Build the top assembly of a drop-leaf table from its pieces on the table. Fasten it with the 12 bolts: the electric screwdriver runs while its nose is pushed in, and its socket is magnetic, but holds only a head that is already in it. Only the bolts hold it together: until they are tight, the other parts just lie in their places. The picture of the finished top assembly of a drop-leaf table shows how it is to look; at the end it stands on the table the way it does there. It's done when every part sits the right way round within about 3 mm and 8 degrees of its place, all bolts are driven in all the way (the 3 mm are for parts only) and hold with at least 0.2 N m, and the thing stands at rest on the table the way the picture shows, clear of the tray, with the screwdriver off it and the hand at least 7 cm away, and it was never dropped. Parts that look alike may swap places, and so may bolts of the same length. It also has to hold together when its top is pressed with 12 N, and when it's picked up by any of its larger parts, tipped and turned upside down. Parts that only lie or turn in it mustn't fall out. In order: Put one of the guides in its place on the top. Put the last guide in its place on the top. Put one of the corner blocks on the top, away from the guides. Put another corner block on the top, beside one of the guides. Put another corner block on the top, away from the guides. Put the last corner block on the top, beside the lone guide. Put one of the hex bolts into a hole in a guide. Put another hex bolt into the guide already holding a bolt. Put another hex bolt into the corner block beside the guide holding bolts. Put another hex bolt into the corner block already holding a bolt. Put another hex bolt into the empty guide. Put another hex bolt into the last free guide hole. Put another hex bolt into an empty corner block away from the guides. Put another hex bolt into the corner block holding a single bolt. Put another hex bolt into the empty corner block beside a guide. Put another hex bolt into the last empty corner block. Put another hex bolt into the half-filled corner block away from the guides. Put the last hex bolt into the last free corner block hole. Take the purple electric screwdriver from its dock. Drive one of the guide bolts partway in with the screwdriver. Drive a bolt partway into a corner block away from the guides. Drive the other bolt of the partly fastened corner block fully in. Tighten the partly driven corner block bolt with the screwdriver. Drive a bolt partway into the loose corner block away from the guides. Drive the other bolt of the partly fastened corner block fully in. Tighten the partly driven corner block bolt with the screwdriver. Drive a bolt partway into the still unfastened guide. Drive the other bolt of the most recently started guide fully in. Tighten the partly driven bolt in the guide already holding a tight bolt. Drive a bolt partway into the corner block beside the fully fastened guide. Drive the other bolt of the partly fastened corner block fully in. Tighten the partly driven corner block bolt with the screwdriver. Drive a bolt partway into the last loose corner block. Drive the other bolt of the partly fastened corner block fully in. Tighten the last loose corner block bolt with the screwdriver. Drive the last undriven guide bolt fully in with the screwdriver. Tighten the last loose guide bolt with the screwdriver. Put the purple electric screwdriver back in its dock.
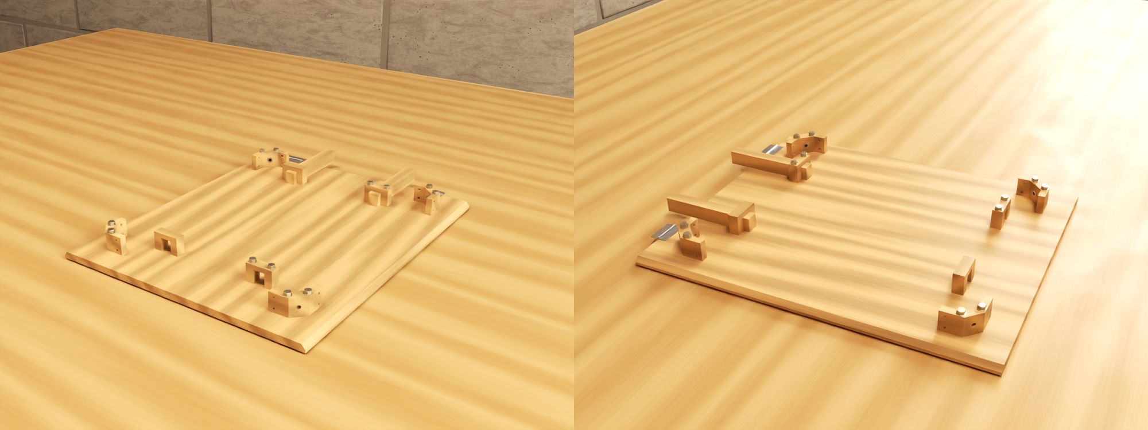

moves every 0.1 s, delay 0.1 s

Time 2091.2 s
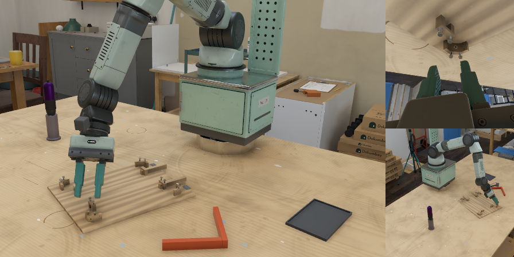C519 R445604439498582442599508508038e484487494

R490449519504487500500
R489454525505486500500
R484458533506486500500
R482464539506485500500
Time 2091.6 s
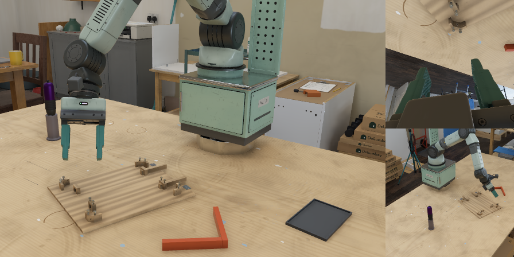C519 R441584447506584447597508524060e486474502

R479470544506485501500
R477475547505485501500
R476481549505485501500
R475485550505485501500
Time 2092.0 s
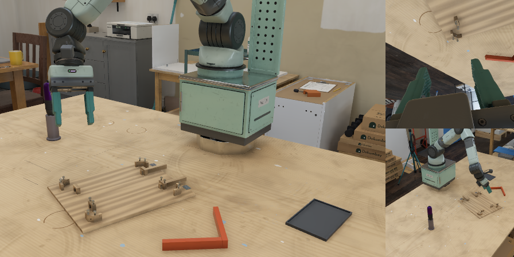C519 R434571464515588456590506544060e484467510

R476489549505485502500e486501512
R476492550505485502500
R476495551505485502500
R476497551504485503500
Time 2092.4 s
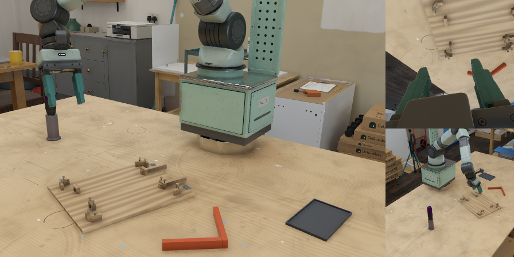C519 R424566484521592466578505562060e478466516

R477499550504485503500
R476500550504485503500
R476501552504485503500
R476500551504485504500
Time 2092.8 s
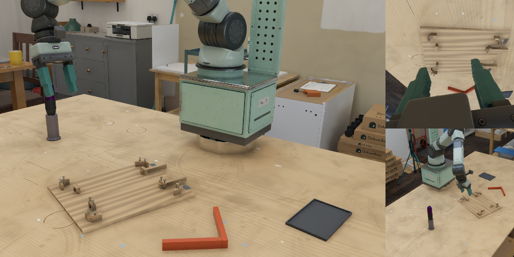C519 R414565505524594476563504577060e470468523

R476500551504486504500
R477500551504486504500e484507514
R477500553503485504500
R477500552503485505500
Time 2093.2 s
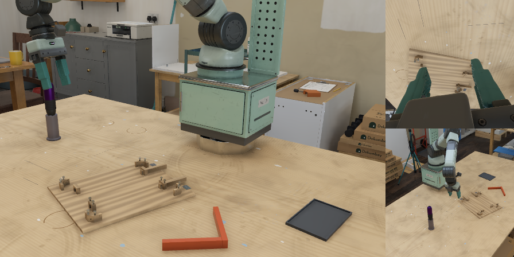C519 R405565527523596486546502589060e463470529

R476500550503486505500
R475500551503485505500
R475500552502485505500
R476500552502485505500
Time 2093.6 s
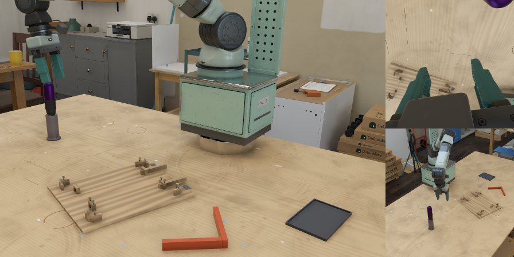C519 R395565548519598494526501597060e457473538

R479500545502487504500
R482500538501489504500
R488500527501493503500
R493500517
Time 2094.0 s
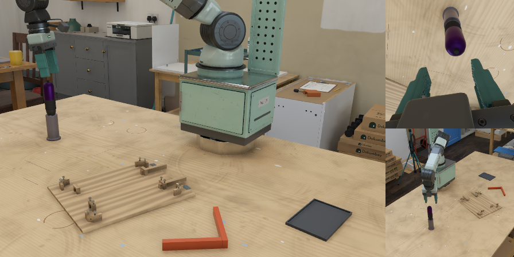C519 R387565567514599499507500600060e451476547

R496500507500499500500
R498500503500499500500
hold
hold
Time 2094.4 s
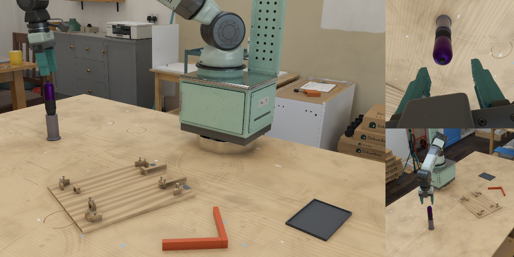C519 R384565571512599500503500600060e450477550

hold
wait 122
R500502497
R500505493e500503493
R500516492
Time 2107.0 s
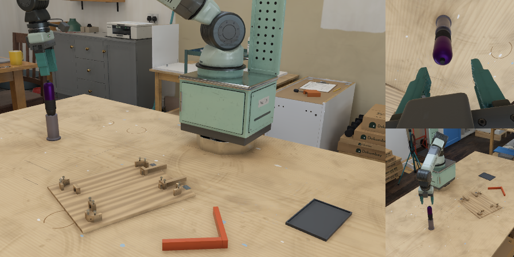C519 R384565571512599500503500600060e450477550

R500529493
R501533497
R500527499
R500518500
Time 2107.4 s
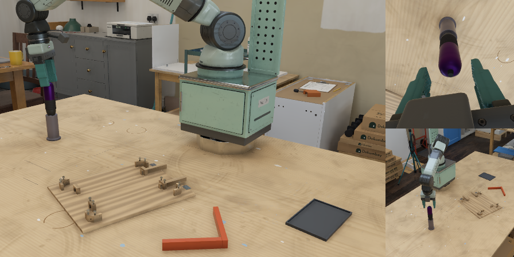C519 R385575568512599500503500600060e448482547

R500511500
R500506500
hold
hold
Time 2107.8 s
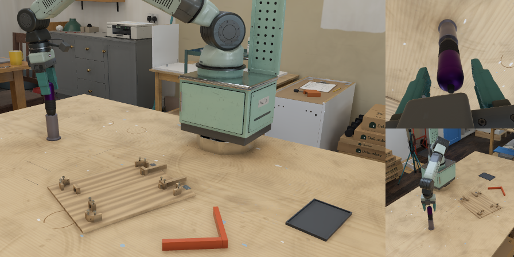C519 R385580569512599500503500600060e446484547

R500499500500500500460
R500499500500500500460
R500500500500500500460
R500500500500500500460
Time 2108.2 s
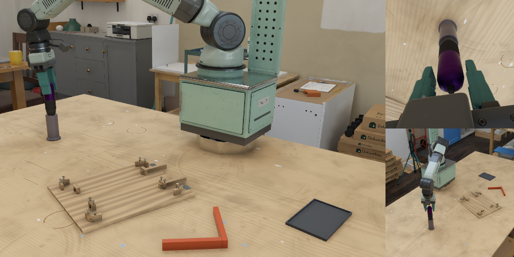C519 R384580569512599500503500600037e446484547

R500500500500500500465
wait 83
R500497500
R500492500
R500477500
R499461500
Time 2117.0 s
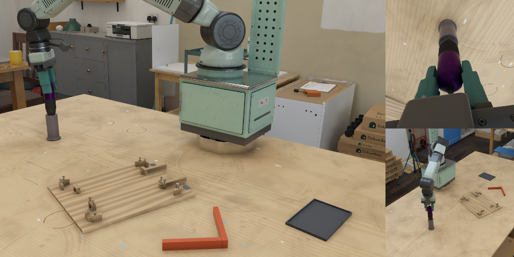C519 R385579569512599500503500600034e447484548

R499449499
R501447498
R507461487
R516484469e518483480
